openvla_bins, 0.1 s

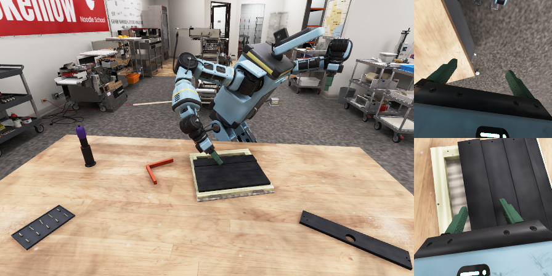R 49 94 979, 58 73 35, 18 30 -94, 72. L 671 -287 1169, -1 88 47, 56 -38 73, 110. Base. Camera 594, 1 -88 -47

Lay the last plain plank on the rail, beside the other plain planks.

127 128 128 128 128 128 164 128 128 128 128 128 128 255 128 128 128
